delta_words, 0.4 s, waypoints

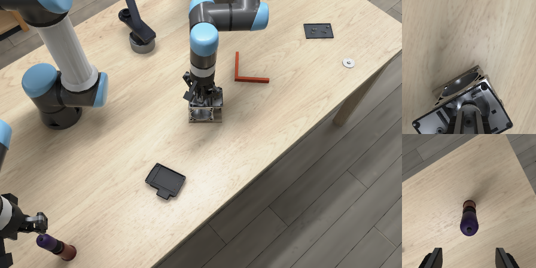R -407 857 184, 1 100 0, -98 1 -19, 58. L 0 1011 666, -3 100 3, -87 -4 49, 11. Camera 1163, 0 89 46, 100 0 0

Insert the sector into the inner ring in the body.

R right 0 L down 3 near 3 tipaway 6 tipright 1 close 11
